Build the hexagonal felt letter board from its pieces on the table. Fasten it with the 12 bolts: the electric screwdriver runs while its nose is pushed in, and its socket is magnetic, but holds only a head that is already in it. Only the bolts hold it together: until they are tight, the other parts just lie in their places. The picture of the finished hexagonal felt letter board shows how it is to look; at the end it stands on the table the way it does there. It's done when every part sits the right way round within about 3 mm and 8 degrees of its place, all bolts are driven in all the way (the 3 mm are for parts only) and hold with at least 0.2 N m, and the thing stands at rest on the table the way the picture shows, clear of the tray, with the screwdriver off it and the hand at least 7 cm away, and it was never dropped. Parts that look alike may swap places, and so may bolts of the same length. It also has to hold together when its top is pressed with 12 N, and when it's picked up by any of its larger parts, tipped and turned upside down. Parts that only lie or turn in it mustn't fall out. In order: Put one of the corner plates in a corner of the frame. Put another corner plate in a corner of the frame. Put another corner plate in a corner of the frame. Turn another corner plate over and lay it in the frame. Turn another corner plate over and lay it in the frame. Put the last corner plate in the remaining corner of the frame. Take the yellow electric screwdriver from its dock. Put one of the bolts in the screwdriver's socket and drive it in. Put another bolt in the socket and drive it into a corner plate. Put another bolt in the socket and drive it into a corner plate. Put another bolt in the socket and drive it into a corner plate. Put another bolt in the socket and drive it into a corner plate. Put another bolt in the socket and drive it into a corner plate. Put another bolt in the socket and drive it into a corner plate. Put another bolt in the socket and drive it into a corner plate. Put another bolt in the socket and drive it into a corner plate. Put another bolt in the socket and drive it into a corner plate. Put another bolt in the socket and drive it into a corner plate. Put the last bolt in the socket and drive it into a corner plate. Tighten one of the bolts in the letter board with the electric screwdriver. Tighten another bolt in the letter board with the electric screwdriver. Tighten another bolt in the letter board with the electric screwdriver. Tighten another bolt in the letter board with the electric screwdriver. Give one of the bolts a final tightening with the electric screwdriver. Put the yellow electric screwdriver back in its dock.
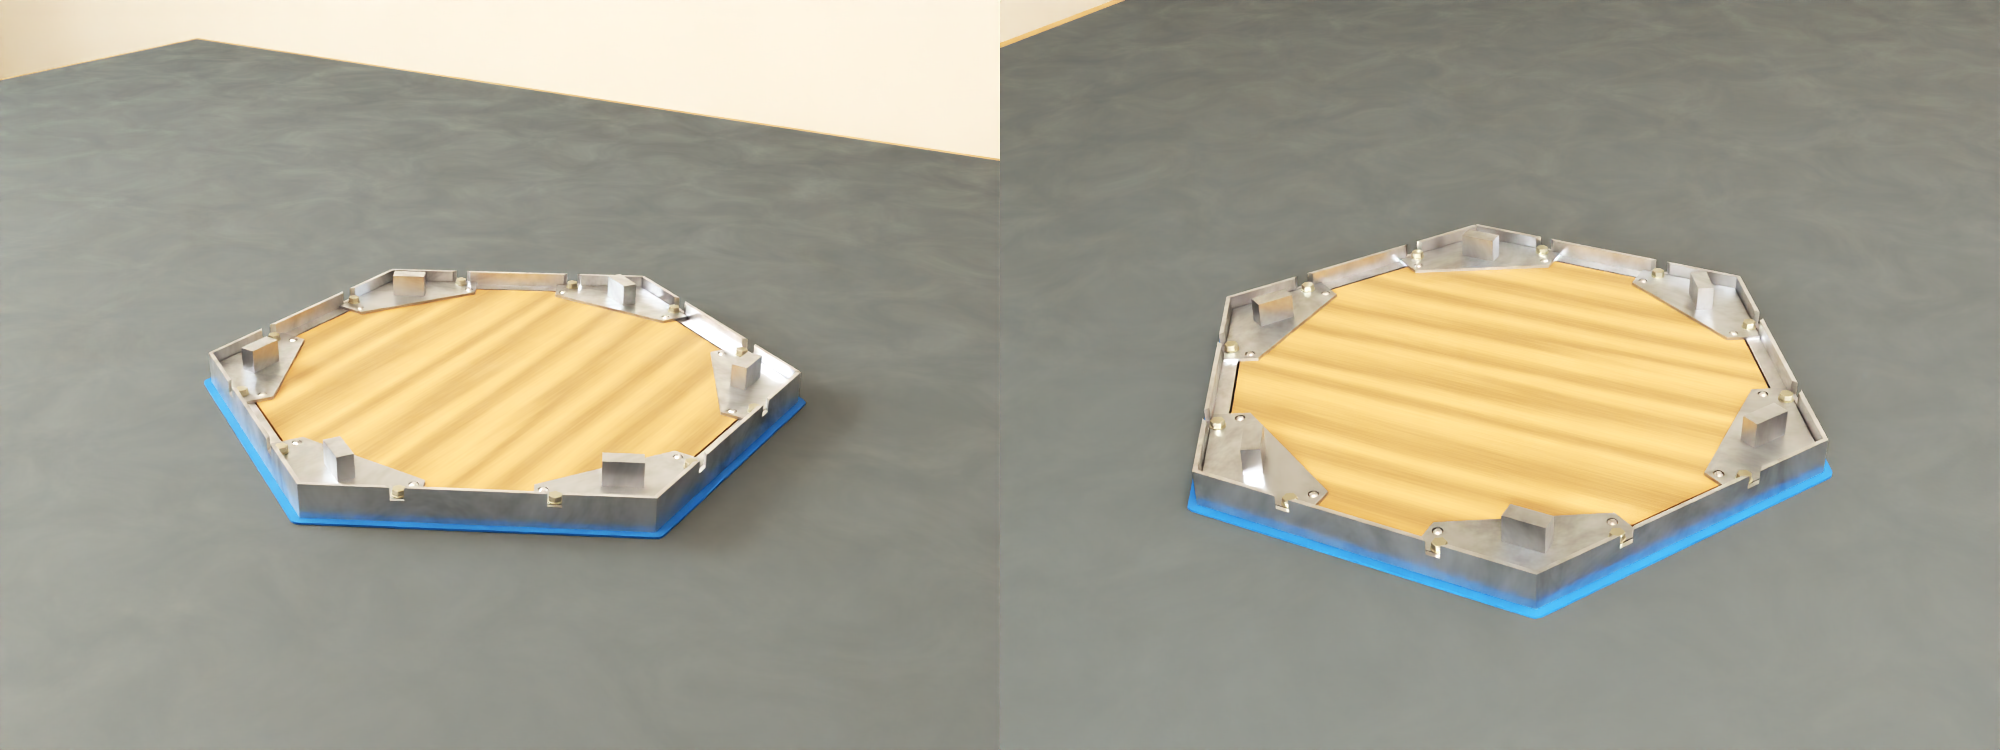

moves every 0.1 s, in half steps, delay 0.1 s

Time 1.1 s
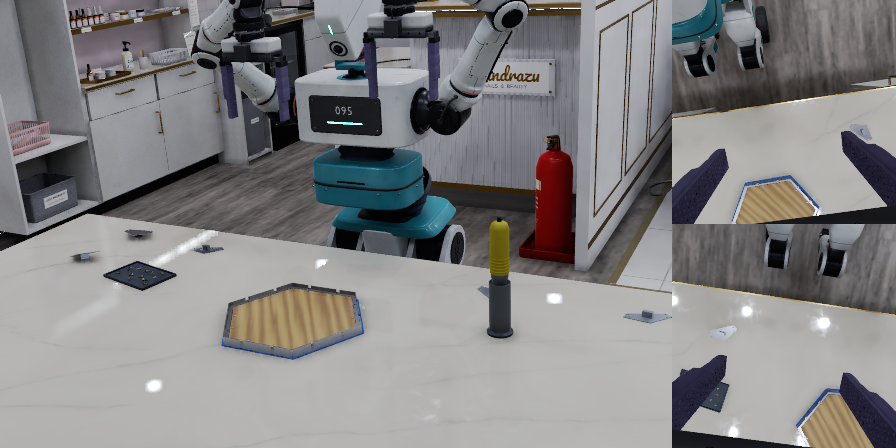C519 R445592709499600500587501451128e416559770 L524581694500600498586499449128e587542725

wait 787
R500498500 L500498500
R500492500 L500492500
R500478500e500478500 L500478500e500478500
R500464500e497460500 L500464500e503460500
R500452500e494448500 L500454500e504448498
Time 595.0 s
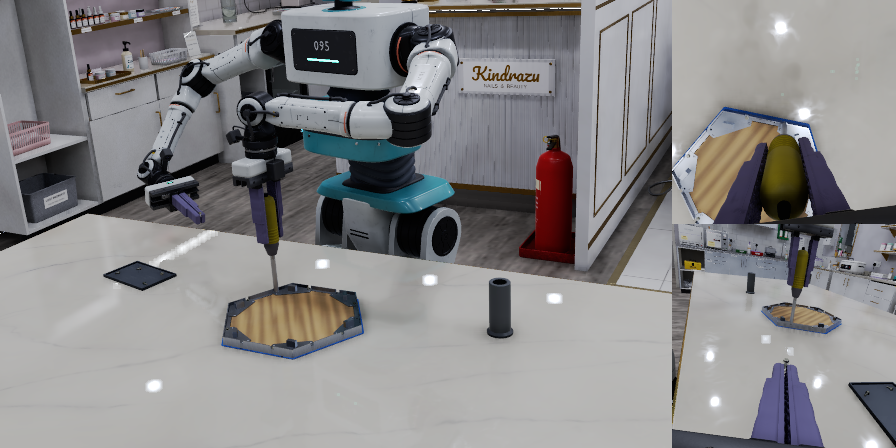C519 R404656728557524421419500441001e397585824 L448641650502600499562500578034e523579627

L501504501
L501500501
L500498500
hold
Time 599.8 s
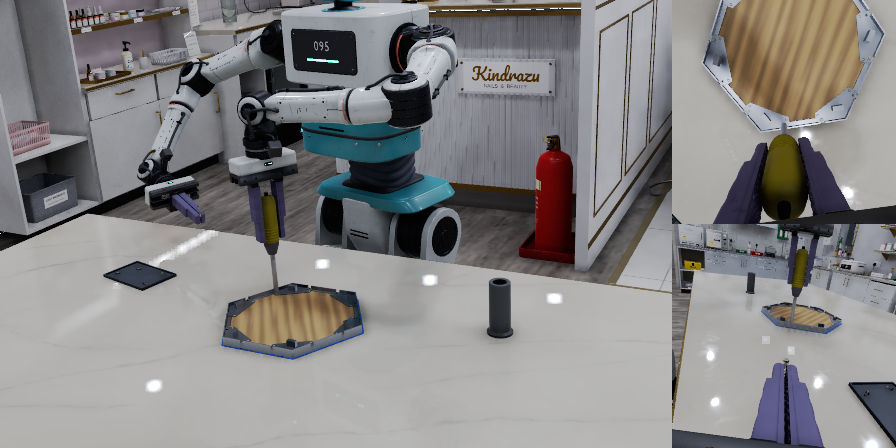C519 R404656728557524421419500441001e396584823 L457640650499600500409499458034e523570625

L499500501503608500500
L499500501501608499500
L500500503501608501500
L501500501501608501500e504492498
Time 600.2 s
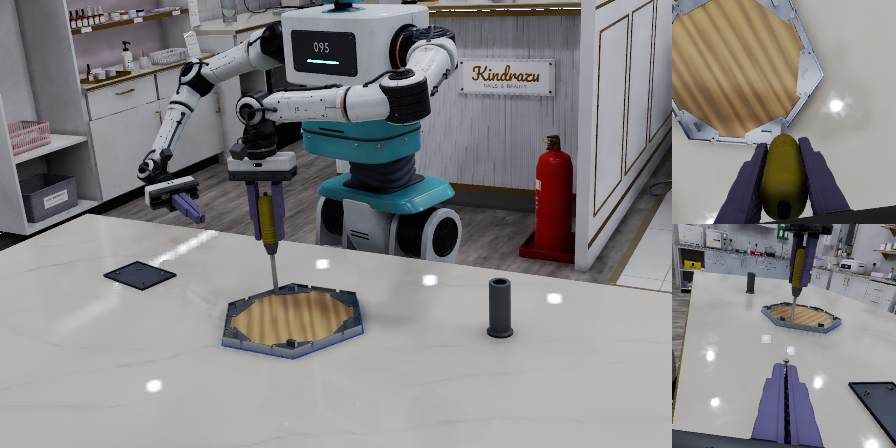C519 R404656728557524421419500441001e396585824 L455640647501600500407501537034e522569625

L501500501503610500500
L500500500501610499500
L500500503501608499500
L501500501501598499500e500492500
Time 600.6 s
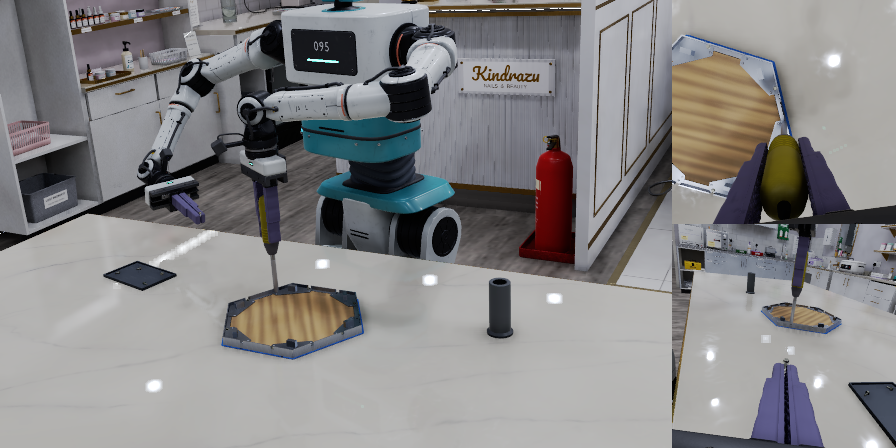C519 R404656728557524421419500441001e396584823 L451640647501600500465500594034e522568625

L500500500503576500500
L500500500503550500500
L500500500500522500500
L500500500500506500500
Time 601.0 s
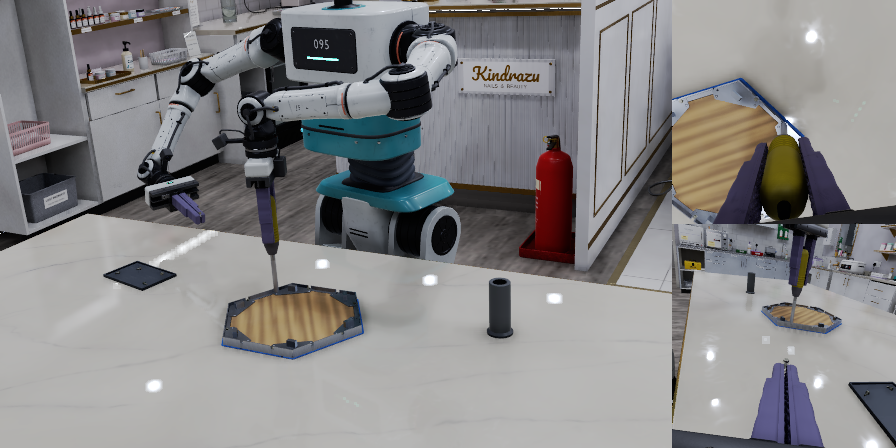C519 R404656728557524421419500441001e396584823 L450640648501600500514500599034e523566625

L500500500
hold
hold
L500508500
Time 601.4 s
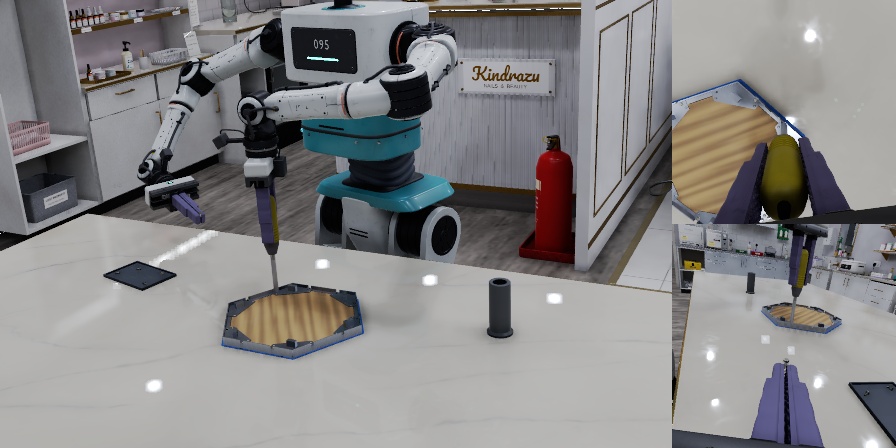C519 R404656728557524421419500441001e396584823 L450640648501600500515500599034e523566625

L500520500
L500514500
L500498500
L500494500
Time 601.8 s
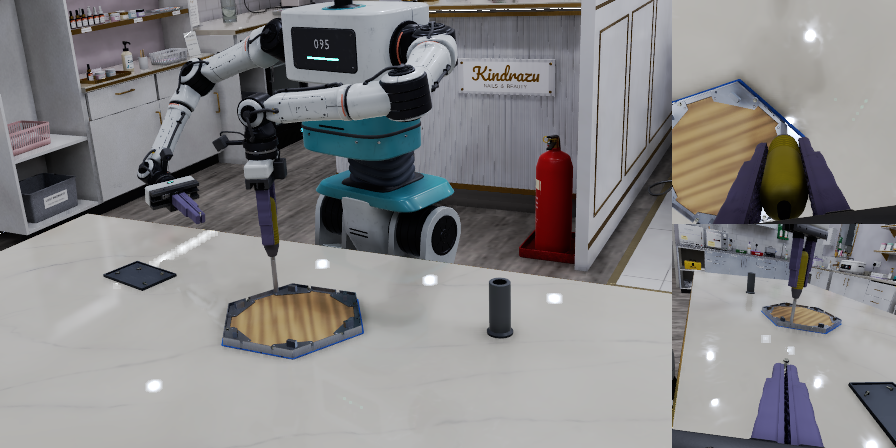C519 R404656728557524421419500441001e396584823 L449641648501600500515500599034e522567625

L501498499
hold
hold
hold
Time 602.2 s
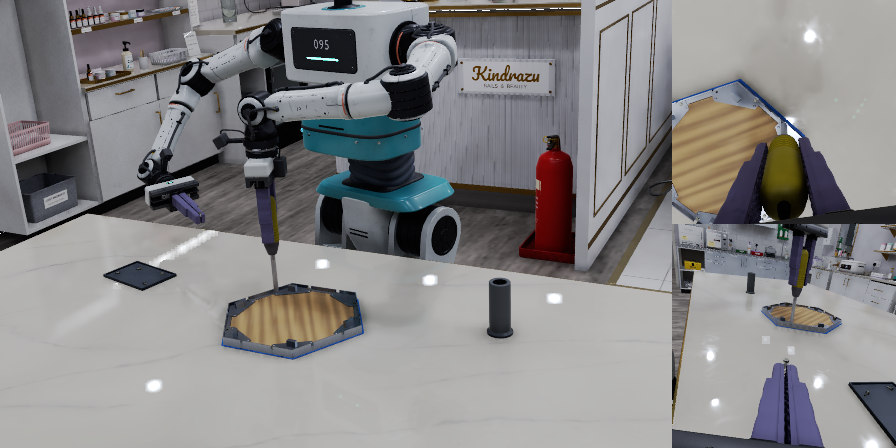C519 R404656728557524421419500441001e396584823 L450640648501600500515500599034e523567625

L500500500500498500500
L500500500500482500500
L499502501500458500500
L499502501500430500500
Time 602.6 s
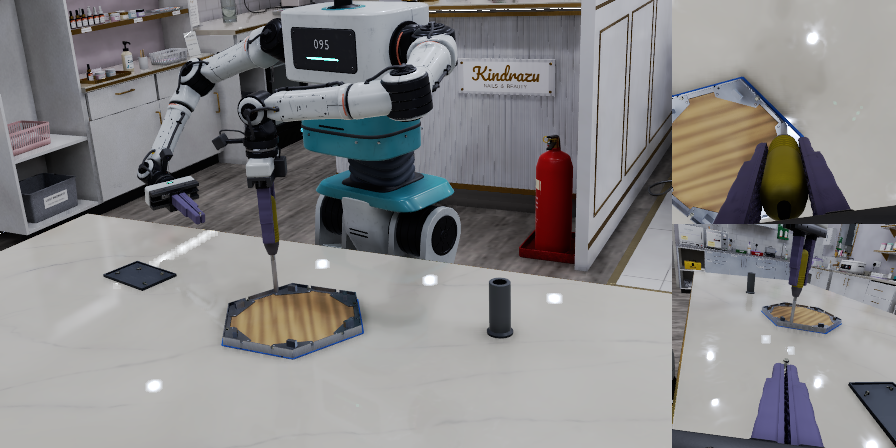C519 R404656728557524421419500441001e396584823 L450640647501600500505500600034e523567625

L500502500500408500500
L500502500500396500500e500504500
L500500500500392500500
L500500500500392500500
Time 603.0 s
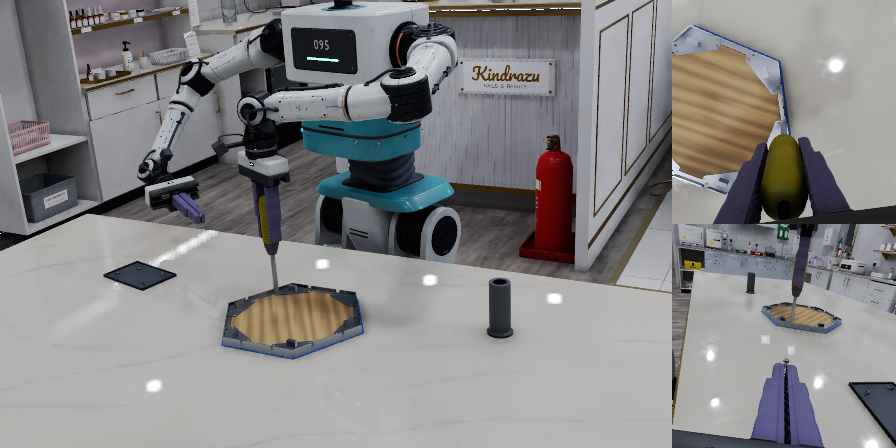C519 R404656728557524421419500441001e396584823 L453640647501600501439500579034e523568625

L501502501500392500500
L501502501501392501500e501504501
L501500501501392501500
L500500503503392500500
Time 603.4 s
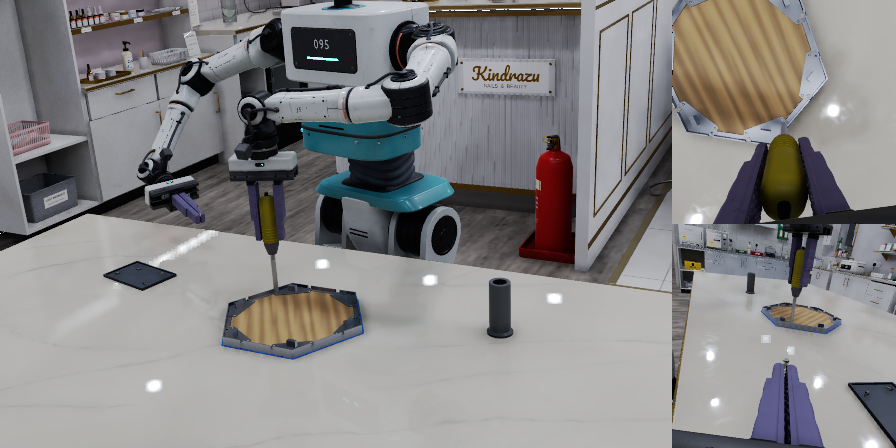C519 R404656728557524421419500441001e396584823 L456640648500600501400499509034e523570625

L499500501501392499500
L497500503501392499500e499506501
L500500503501392501500
L500502503501392501500
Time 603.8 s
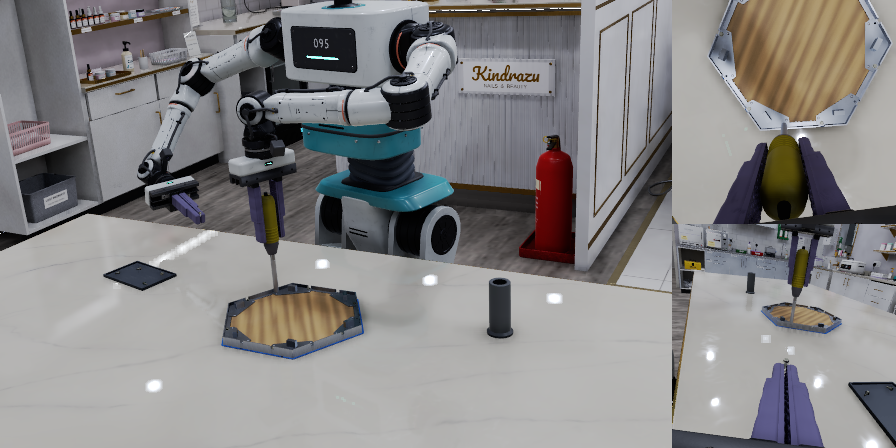C519 R404656728557524421419500441001e396584823 L457640651499600500425500433034e523571626

L499502501501392501500
L499502501501392501500e503508500
L499502501501392501500
L499502501501392501500
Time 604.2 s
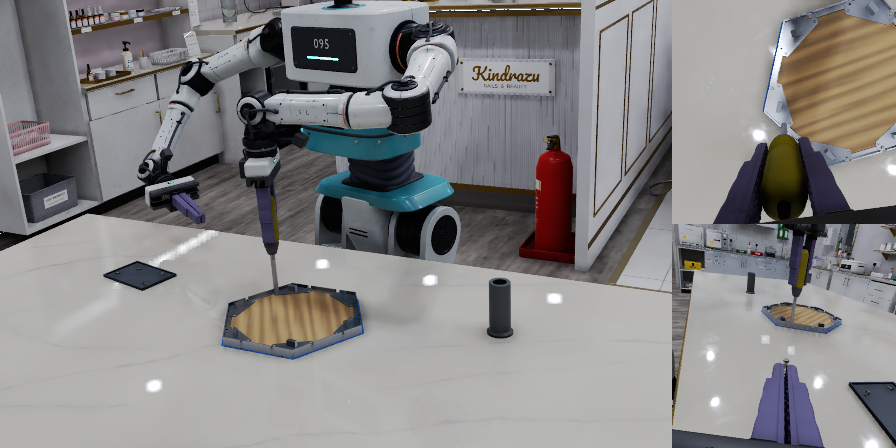C519 R404656728557524421419500441001e396584823 L455640654499600499498499400034e523573626

L499502501501392501500
L499502501501392501500e506508500
L499502501500392503500
L499502501500392503500
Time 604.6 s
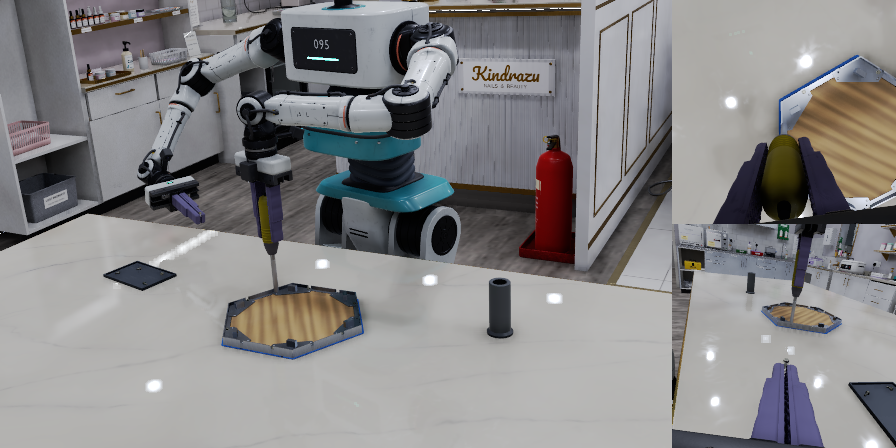C519 R404656728557524421419500441001e396584823 L452640655500600498572499430034e523575626

L499502501501392501500
L497502500501394501500e503510503
L499502501501394501500
L500502500501392501500
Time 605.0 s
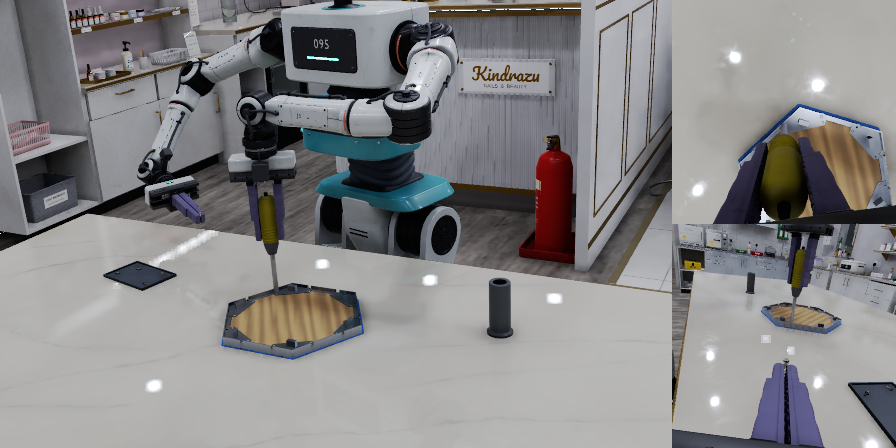C519 R404656728557524421419500441001e396584823 L449640653501600498600499504034e523578627

L500502500500392503500
L499502501501410501500e501510501
L499500501500434500500
L499500501500462500500
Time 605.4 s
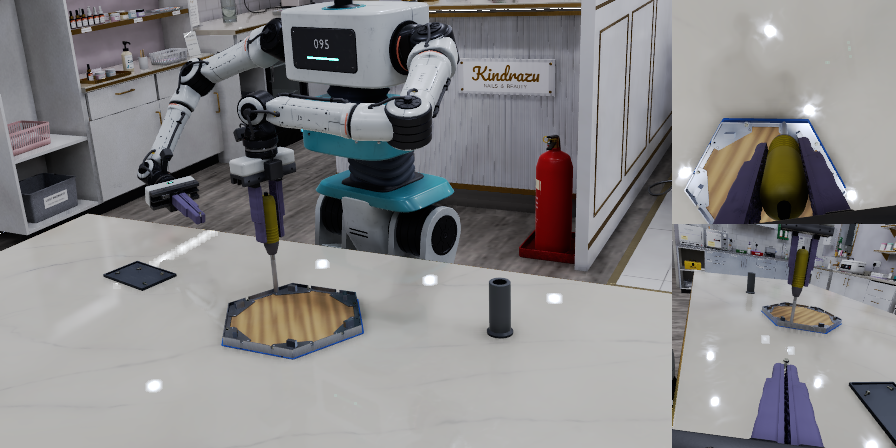C519 R404656728557524421419500441001e396584823 L448640650502600499572500569034e523581628

L500500500501486501500
hold
hold
hold
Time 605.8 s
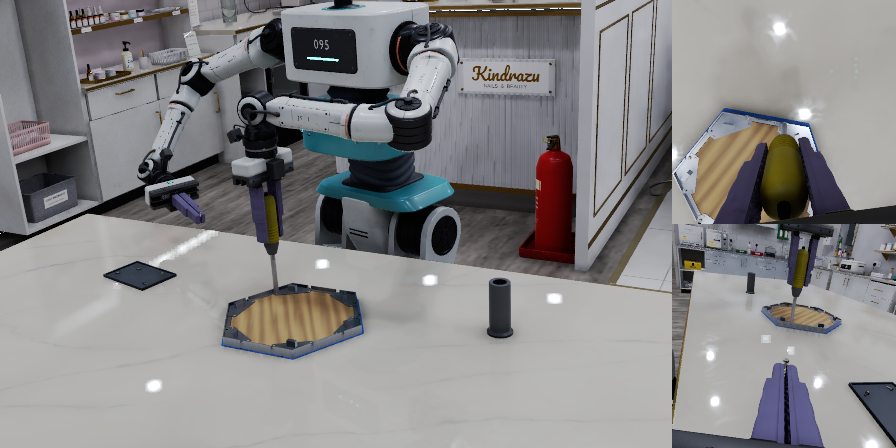C519 R404656728557524421419500441001e396584823 L448640650502600499564500577034e523581628

hold
L499498501
L499494501
L499492501
L499490501
L499488501
L500490500
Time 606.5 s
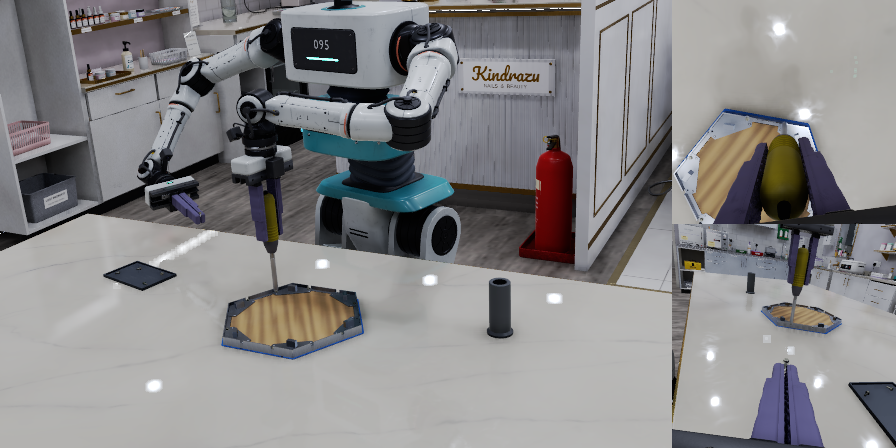C519 R404656728557524421419500441001e396584823 L448639650502600499564500577034e523581628

L501492499
L501492499
hold
hold
